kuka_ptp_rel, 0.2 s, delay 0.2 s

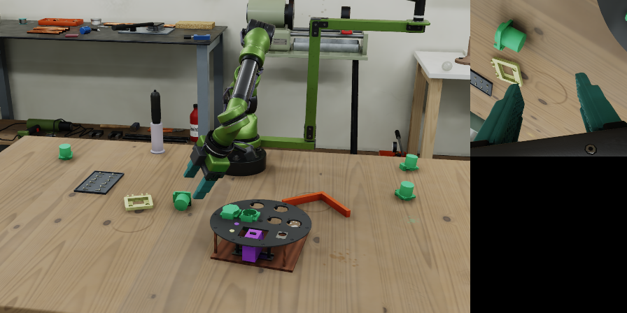R joints -24 38 -26 88 -37 86 35, 424 -50 880, -22 -47 -85, 75 48 -46, 59. Camera 1726 242 1466, -92 -14 -36, -15 99 1

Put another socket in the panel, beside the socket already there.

PTP_REL {A1 5.85, A2 -4.86, A3 3.21, A4 6.00, A5 5.05, A6 -6.79, A7 -11.28}
